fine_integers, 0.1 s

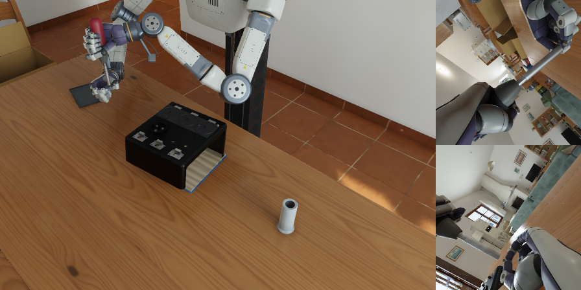R 544 -53 921, 12 98 17, 99 -13 0, 0, tips 18 39 106, 20 51 107, 7 45 63, -10 43 56, -22 42 51. L 601 -55 1080, 99 8 -8, -7 98 16, 0, tips 37 -65 102, 20 -35 72, 5 -33 72, -9 -28 68, -21 -28 66. Base. Camera 1078 919 1611, -55 -50 -66, -67 74 0
54369,-5339,92125,-11685,-10316,-13848,0,1825,3907,10586,1973,5145,10744,666,4529,6283,-1014,4296,5618,-2187,4205,5119,60080,-5550,108023,635,16491,1877,0,3658,-6518,10198,1959,-3468,7242,535,-3317,7180,-885,-2805,6828,-2102,-2823,6585,0,0,0

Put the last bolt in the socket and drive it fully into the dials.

54413,-5339,92146,-11846,-10182,-14059,0,1902,4299,10366,2028,4740,10473,668,4531,6275,-1025,4269,5601,-2131,4127,5166,60007,-5235,108103,147,16644,2347,0,3354,-7171,9830,2124,-4172,5180,521,-4512,5675,-1098,-4403,5527,-2207,-4105,4509,0,21,-3
